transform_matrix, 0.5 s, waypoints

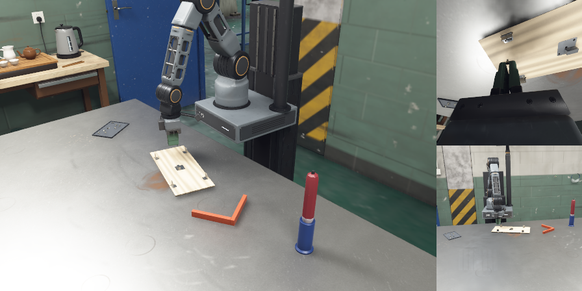R 380 64 822, -1 0 -100, 34 94 -1, 5. Base. Camera 964 1217 1477, -50 -73 -47, -82 57 -2
matrix: -0.939 0.343 -0.008 0.380 0.343 0.939 -0.005 0.064 0.006 -0.007 -1.000 0.822; gripper: 0.005
base: 0.000 0.000 0.000

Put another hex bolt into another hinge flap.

matrix: -0.939 0.343 -0.008 0.360 0.343 0.939 -0.005 0.073 0.006 -0.007 -1.000 0.812
